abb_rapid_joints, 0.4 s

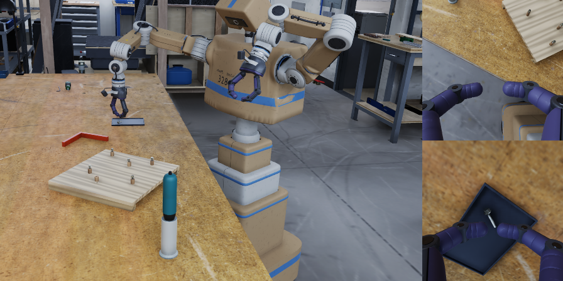R joints 117 56 -127 96 -72 11 -142, 392 -436 790, 0 0 -100, 0 -100 0, 10, tips 0 -14 130, 0 13 130. L joints 156 49 -116 120 -78 16 -111, 429 322 1056, 53 0 -85, 0 -100 0, 23, tips 0 20 130, 0 -19 131. Torso joints 381. Base. Camera 1465 1263 1440, -66 -67 -35, -73 69 5
T_ROB_R: MoveAbsJ [117.4,56.4,-126.7,96.4,-71.8,10.9,-142.2], vmax, fine, tool0;
T_ROB_R: g_MoveTo 10.1;
T_ROB_R: Set_thumb [0.0,-13.9,129.9];
T_ROB_R: Set_index [0.0,12.8,130.1];
T_ROB_L: MoveAbsJ [156.1,48.8,-115.8,120.2,-78.3,15.7,-111.3], vmax, fine, tool0;
T_ROB_L: g_MoveTo 22.7;
T_ROB_L: Set_thumb [0.0,20.0,129.8];
T_ROB_L: Set_index [0.0,-19.4,130.7];
Set_torso [381.1];
Set_base [0.0,0.0,0.0];

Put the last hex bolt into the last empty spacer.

T_ROB_R: MoveAbsJ [117.4,56.6,-126.8,96.5,-71.7,10.8,-142.3], vmax, fine, tool0;
T_ROB_R: g_MoveTo 10.8;
T_ROB_R: Set_thumb [0.0,-14.1,130.1];
T_ROB_R: Set_index [0.0,13.1,130.2];
T_ROB_L: MoveAbsJ [156.2,48.7,-115.7,120.3,-78.3,15.8,-111.1], vmax, fine, tool0;
T_ROB_L: g_MoveTo 22.6;
T_ROB_L: Set_thumb [0.0,19.9,129.8];
T_ROB_L: Set_index [0.0,-19.3,130.8];
Set_base [0.2,0.3,0.0];
